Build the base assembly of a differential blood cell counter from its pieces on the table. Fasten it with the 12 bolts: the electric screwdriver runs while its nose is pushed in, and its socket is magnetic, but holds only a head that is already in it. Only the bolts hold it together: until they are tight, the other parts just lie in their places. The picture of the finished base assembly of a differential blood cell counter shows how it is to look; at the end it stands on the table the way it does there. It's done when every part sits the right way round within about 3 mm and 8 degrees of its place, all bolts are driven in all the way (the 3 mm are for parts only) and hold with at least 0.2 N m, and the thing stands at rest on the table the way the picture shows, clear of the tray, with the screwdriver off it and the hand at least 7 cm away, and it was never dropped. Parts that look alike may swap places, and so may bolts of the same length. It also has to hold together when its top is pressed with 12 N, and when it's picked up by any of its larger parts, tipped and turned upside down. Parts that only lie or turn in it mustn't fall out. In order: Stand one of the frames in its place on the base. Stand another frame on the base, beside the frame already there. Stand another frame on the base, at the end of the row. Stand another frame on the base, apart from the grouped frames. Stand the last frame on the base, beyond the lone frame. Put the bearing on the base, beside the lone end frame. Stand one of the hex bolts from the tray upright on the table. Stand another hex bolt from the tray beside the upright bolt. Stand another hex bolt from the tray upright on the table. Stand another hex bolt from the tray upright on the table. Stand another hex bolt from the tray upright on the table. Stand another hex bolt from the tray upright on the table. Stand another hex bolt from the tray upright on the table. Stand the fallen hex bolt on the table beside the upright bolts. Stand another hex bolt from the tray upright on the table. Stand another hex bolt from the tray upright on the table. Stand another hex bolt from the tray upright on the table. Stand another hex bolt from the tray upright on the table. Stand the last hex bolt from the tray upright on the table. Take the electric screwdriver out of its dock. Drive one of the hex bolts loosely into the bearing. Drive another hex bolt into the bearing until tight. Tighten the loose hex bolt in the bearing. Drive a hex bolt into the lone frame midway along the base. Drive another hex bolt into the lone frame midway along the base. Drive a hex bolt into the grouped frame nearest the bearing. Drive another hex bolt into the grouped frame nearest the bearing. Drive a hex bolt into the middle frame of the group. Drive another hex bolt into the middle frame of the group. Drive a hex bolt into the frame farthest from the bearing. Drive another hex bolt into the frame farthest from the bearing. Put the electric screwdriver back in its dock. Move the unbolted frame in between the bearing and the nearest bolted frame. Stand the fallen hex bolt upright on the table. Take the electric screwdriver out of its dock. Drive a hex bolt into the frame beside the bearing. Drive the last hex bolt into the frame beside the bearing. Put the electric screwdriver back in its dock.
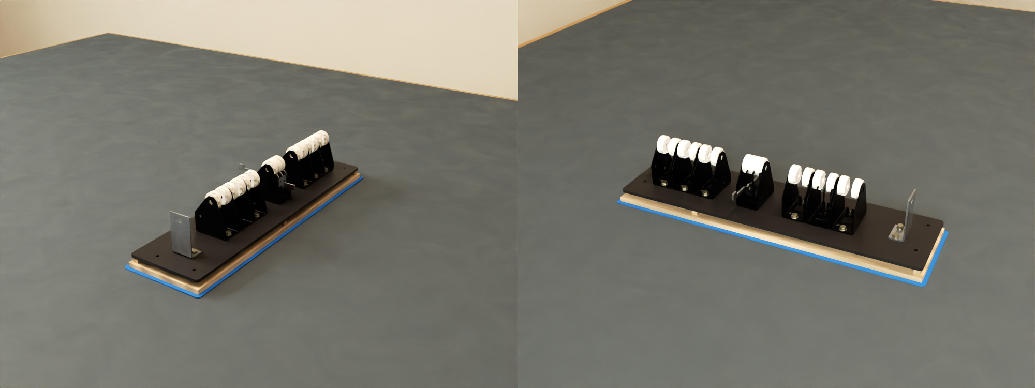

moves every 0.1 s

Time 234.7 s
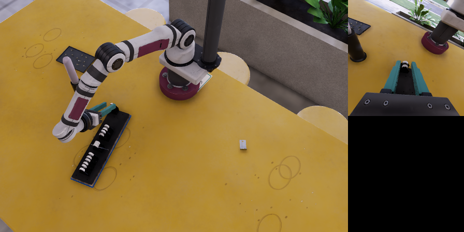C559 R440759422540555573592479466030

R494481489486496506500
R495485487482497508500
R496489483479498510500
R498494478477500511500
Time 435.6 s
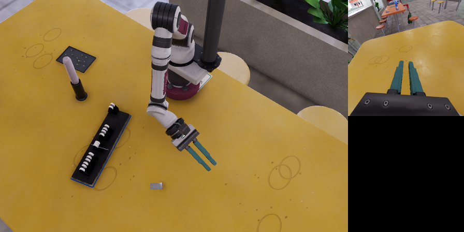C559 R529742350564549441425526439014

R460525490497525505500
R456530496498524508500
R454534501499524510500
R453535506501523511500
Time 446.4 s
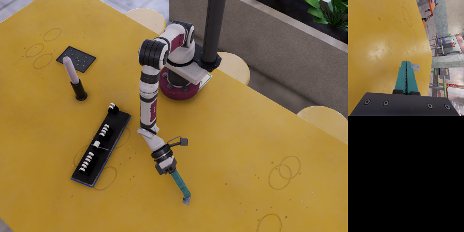C559 R513764335552551431497421439001

R504500499489479517500
R503501499489479517500
R501502500489479518500
R500502501488479518500
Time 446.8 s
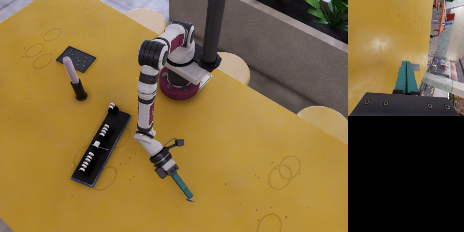C559 R514764334558554439534416457001

R498503500488479517500
R497503500489479517500
R496503500489480518500
R494503500488480518500
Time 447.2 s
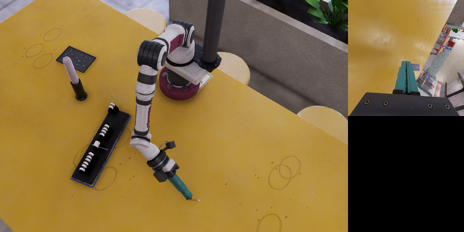C559 R513765335560560447563424485001

R493503500488479517500
R491504500488479517500
R490504499488479518500
R488503498488479518500
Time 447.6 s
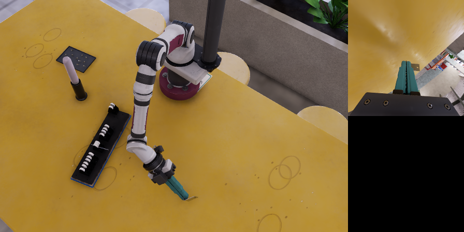C559 R510767335560566454579442519001

R487503498489479518500
R486504498489480517500
R485504497489479517500
R484504497489479518500
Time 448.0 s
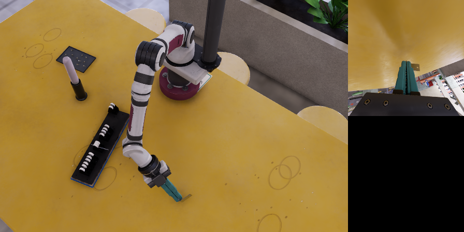C559 R504768334555573460580468551001

R483504497489479518500
R483504496490481516500
R484506495492483514500
R489510497495488510500
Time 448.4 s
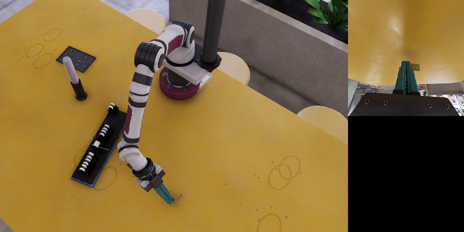C559 R497770332548580464566494575001

R494513498497494506500
R498511499
R500507500
R500503500500500500500
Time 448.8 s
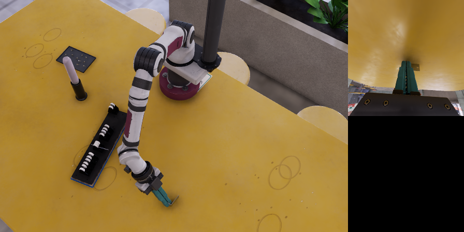C559 R496774332546581464562499578001

hold
hold
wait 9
R500500500500500500514
R500500500500500500513
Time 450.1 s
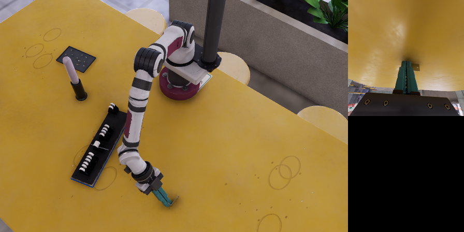C559 R496775332546581464562499578002

hold
hold
R500498501
R498491502
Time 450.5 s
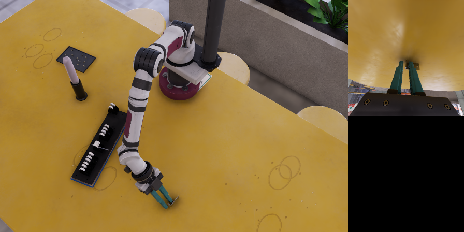C559 R496775332546581464562499578014

R496484504501500500500
R498481509504503500500
R501484514509506500500
R505489517513509501500
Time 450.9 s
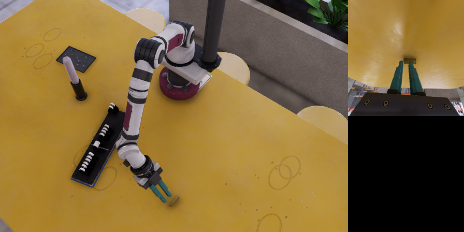C559 R495768335545583467565495576014

R507493517517511502500
R506493517518514503500
R504493517517515505500
R502493517516516506500
